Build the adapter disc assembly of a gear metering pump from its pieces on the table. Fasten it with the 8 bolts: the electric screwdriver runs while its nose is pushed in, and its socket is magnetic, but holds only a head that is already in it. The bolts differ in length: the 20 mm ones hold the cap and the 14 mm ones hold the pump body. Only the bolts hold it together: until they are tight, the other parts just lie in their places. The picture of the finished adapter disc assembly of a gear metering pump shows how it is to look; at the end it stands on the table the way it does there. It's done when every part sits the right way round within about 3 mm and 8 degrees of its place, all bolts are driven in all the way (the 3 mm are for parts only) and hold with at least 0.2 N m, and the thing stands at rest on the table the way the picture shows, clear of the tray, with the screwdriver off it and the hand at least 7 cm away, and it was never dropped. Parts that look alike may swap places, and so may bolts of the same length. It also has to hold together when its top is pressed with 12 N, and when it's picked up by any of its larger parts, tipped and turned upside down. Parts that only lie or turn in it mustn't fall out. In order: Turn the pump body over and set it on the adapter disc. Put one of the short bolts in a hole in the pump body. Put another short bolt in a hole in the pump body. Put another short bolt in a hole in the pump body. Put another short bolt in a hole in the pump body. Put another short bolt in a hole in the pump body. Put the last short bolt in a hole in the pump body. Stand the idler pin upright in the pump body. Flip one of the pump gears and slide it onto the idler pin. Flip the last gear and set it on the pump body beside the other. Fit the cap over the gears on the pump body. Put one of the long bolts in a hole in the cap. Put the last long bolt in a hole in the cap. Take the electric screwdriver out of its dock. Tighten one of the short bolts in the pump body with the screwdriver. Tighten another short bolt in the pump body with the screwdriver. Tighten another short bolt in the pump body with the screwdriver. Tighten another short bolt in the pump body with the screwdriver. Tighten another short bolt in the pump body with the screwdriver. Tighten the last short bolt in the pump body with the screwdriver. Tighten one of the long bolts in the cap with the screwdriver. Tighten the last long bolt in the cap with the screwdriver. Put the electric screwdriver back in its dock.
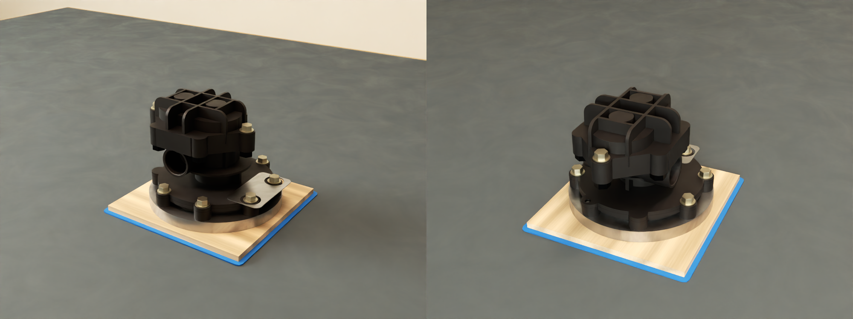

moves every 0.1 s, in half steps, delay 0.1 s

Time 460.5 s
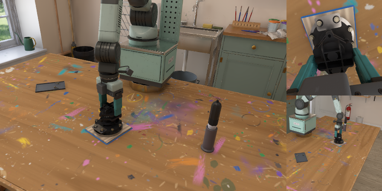C528 R474616436501600500425501566073e482484472

R501502506500502502500
R501502506500508502500
R502504504
R504504502502498500500
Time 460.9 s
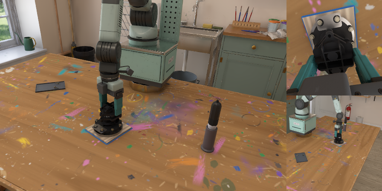C528 R474616436500600499426500567073e483484472

R502504498502492500500
R500504496
R502502500500500498500
R504502500500506500500
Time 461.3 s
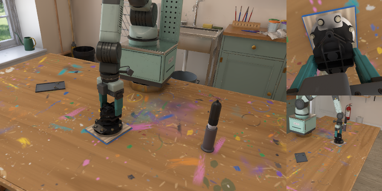C528 R474616436500600501424499565073e483485472

R502502498500506500500
R502504496500500500500
R500502496498494500500
R496502498498494500500
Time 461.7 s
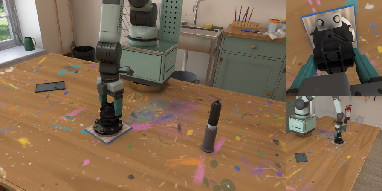C528 R474616436500600501425499566073e483485472

R498502498
R500502498500506500500
R498502500500508500500
R498502500498502500500
